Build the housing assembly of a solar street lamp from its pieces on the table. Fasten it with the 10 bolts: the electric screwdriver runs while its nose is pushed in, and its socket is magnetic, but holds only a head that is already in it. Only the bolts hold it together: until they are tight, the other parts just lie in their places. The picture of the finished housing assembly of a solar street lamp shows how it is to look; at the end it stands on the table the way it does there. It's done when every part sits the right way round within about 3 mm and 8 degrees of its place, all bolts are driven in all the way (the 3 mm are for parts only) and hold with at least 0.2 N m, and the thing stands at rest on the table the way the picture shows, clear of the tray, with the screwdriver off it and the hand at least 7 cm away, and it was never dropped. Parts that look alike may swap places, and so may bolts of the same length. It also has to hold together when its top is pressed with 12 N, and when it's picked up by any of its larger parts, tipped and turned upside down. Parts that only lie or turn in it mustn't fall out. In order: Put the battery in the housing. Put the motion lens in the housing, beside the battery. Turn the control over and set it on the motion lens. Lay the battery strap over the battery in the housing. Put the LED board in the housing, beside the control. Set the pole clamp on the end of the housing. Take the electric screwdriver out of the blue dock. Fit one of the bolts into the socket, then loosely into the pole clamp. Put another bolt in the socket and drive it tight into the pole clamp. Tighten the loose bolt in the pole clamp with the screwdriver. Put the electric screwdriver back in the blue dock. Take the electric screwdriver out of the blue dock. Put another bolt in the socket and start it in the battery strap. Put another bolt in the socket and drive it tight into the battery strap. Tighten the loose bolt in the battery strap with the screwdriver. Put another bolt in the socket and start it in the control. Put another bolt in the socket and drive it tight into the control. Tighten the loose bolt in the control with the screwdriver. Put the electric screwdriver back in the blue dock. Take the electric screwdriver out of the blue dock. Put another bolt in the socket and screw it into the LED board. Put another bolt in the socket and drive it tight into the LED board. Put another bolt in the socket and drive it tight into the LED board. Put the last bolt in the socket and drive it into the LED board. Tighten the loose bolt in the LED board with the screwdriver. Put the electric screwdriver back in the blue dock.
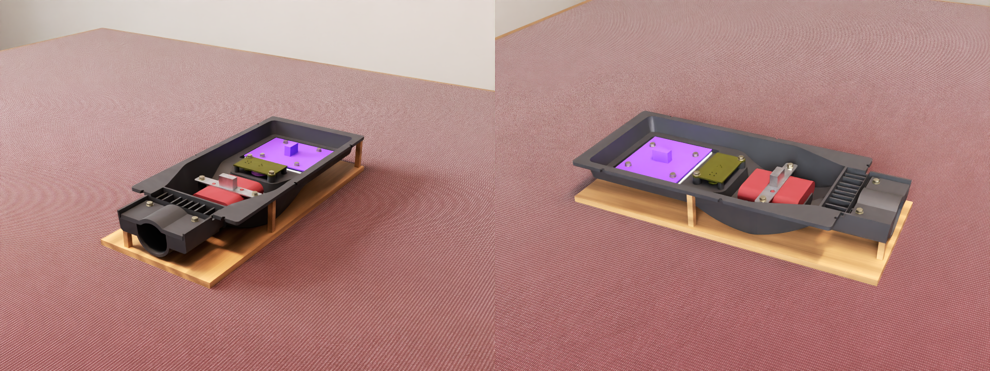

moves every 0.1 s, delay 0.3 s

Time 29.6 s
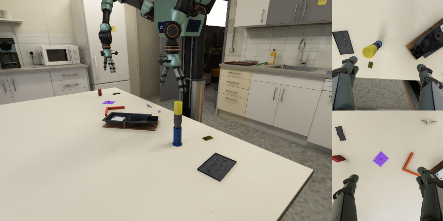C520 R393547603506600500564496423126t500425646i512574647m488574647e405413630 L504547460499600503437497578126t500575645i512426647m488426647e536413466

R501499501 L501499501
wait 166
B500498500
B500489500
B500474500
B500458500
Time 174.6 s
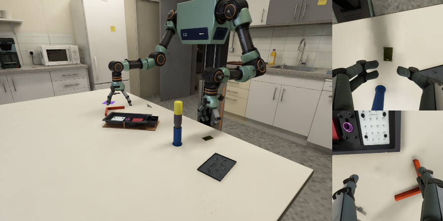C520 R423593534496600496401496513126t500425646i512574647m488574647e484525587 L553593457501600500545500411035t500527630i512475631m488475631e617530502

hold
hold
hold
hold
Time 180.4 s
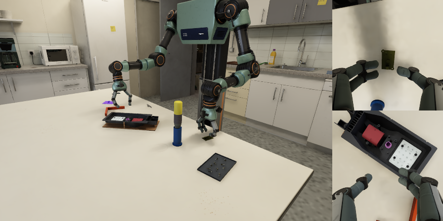C520 R434591523517593467414498449056t500458646i512531647m488530647e483526590 L552608457501600500546499411035t500527630i512475631m488475631e612533507

R507492493487485502500t500512500i500496500
R507492493487485502500t500511500
R506492493487485503500t500505499i500495499m500495499
R505491492487485503500t500510496i500490497m500490497
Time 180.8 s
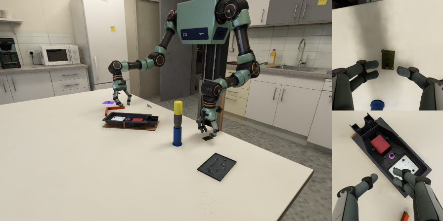C520 R436587519525587457428487432031t500471646i512519646m488519646e483526592 L552608457501600500546499411035t500527630i512475631m488475631e612533507

R505491493486486504500t500513495i500488496m500488496
R505490493486486504500t500509497i500493498m500493498
R505489494486486505500t500496503i500507502m500507502
R505488494486487505500t500492504
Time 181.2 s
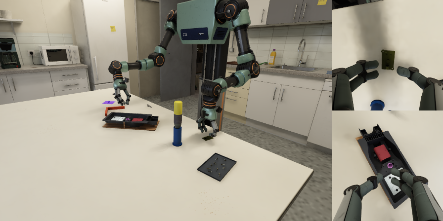C520 R439584516532579448445470422014t500482644i512513646m488513646e482526593 L552608457501600500546499411035t500527630i512475631m488475631e612533507

R505488494485488506500
R505488494485488506500
R504488495485488506500
R504487495485489507500
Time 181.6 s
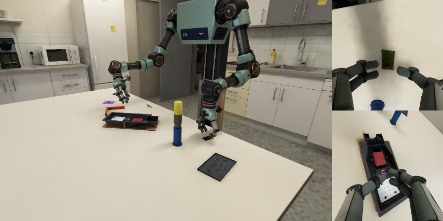C520 R441580513537572441461454420006t500487644i512510645m488510645e482527594 L552608457501600500546499411035t500527630i512475631m488475631e612533507

R503486495484489507500
R503486496484490508500
R502486496484490508500
R502486497484491508500
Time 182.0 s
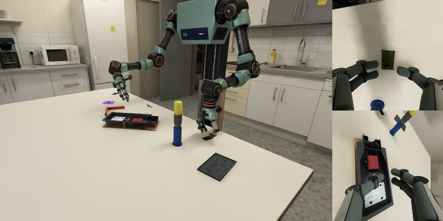C520 R443575510542561432482433428015t500483645i512515646m488515646e482527596 L552608457501600500546499411035t500527630i512475631m488475631e612533507

R502485497484491508500
R502485498484492509500
R501486498486493509500
R501487498487494508500
